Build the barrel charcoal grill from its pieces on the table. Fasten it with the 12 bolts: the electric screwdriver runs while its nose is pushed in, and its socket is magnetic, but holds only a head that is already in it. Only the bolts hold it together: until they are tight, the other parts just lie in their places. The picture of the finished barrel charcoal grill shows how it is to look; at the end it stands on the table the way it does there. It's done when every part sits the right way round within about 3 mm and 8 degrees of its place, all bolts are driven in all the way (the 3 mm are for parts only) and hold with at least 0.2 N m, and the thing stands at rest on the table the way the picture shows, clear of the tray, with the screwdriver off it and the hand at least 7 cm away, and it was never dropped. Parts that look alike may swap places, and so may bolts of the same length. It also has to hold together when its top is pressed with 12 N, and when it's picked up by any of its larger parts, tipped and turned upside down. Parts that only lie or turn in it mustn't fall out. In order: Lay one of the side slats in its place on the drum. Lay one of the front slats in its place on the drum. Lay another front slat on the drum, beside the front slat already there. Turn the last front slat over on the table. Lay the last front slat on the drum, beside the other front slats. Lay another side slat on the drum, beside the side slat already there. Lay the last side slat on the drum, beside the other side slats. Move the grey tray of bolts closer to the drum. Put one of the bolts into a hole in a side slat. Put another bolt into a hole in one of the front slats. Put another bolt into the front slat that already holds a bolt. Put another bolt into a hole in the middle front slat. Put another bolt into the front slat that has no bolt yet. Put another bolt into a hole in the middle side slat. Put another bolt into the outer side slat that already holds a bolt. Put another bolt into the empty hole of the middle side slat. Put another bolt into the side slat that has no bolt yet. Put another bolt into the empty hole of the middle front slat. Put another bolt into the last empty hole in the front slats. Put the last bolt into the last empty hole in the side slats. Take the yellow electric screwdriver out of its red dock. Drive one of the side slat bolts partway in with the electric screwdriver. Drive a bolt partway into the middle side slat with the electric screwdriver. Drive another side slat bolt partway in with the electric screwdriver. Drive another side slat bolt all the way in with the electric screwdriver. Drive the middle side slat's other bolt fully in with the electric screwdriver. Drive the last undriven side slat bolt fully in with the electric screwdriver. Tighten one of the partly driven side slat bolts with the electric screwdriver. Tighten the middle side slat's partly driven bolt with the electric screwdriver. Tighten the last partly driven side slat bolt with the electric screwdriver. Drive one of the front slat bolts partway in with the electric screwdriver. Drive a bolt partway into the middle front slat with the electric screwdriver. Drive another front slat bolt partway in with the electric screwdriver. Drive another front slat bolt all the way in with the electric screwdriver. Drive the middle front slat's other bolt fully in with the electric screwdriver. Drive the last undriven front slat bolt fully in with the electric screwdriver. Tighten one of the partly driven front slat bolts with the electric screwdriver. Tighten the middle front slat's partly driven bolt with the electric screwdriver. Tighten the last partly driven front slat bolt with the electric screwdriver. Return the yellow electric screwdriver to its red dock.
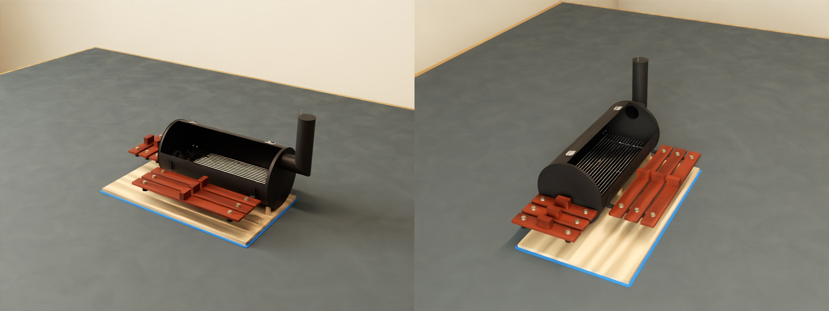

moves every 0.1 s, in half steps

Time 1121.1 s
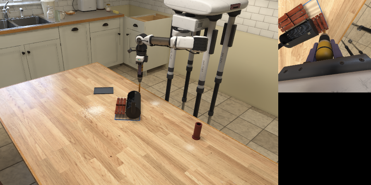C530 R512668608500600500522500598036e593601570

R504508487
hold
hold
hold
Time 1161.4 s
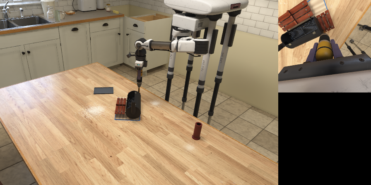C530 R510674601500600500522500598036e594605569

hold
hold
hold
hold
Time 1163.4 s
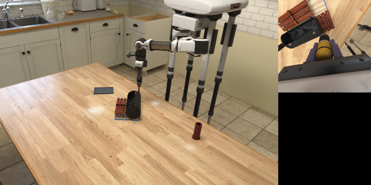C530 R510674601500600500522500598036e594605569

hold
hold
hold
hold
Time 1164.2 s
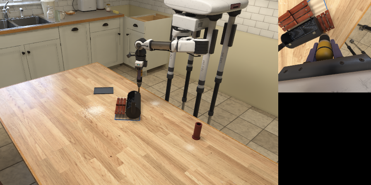C530 R510674601500600500522500598036e594605569

hold
hold
hold
hold
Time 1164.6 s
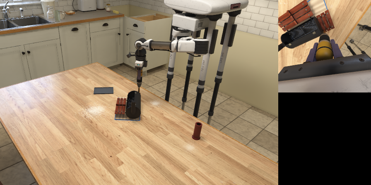C530 R510674601500600500522500598036e594605569

hold
hold
hold
hold
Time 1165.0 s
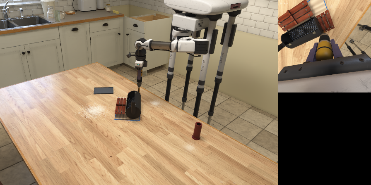C530 R510674601500600500522500598036e594605569

hold
hold
hold
hold
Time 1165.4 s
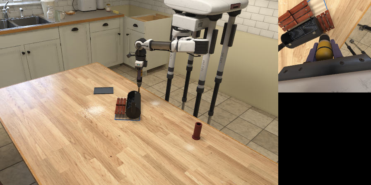C530 R510674601500600500522500598036e594605569

hold
hold
hold
hold
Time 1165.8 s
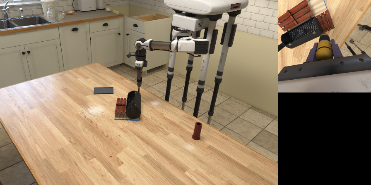C530 R510674601500600500522500598036e594605569

hold
hold
hold
hold
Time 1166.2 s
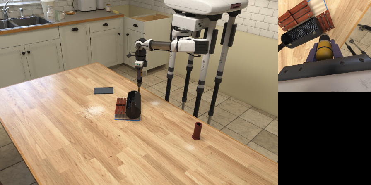C530 R510674601500600500522500598036e594605569

hold
hold
hold
hold
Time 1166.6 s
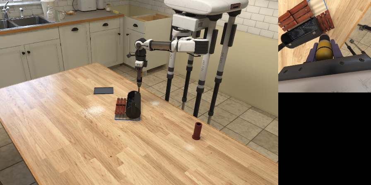C530 R510674601500600500522500598036e594605569

hold
hold
hold
hold
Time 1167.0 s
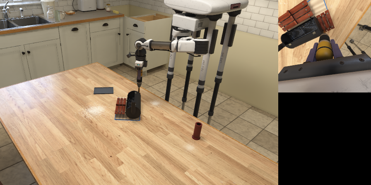C530 R510674601500600500522500598036e594605569

hold
hold
R500496500
R500482500
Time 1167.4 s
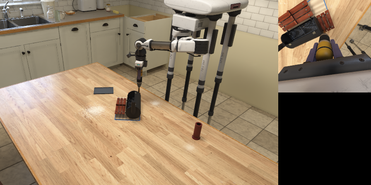C530 R510673601500600500522500598036e594605569

R500480500
R500478500
R500478500
R498474500
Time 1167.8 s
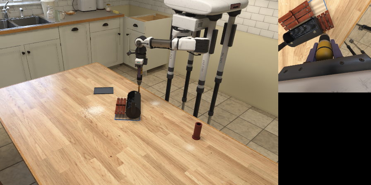C530 R510669601500600500522500598036e595603569

R490452499
R478430501
R450440503
R426474504
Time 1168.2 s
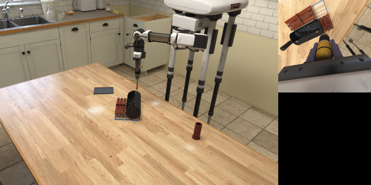C530 R507659601500600500522500598036e590598570

R436522503
R468560501
R492562501
R500544500
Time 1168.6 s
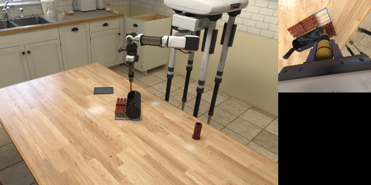C530 R496667602500600500522500598036e580601569

R502522500
R502508500
hold
hold
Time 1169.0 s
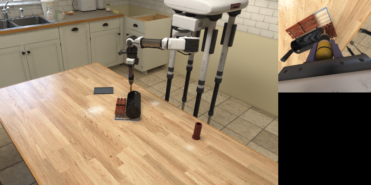C530 R496670602500600500522500598036e580603569

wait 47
R496498501
R494502499
R492504499
R492504499
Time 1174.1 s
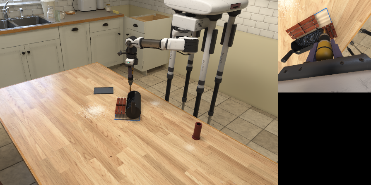C530 R495671601500600500522500598036e579603569

R494502499
R498502500
R500502500
R500502500
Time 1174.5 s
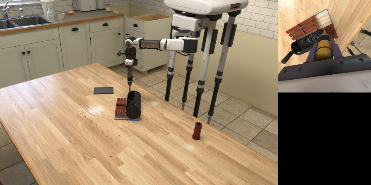C530 R494672601500600500522500598036e578604568

R500502500
R500502500
R500502500
R500502500
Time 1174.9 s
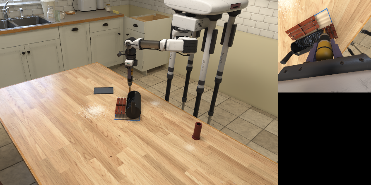C530 R494673601500600500522500598036e578604568

hold
R500504500
hold
R498506498
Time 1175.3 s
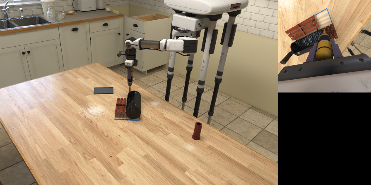C530 R494673601500600500522500598036e578604568

R500504498
R502504498
hold
R502504500
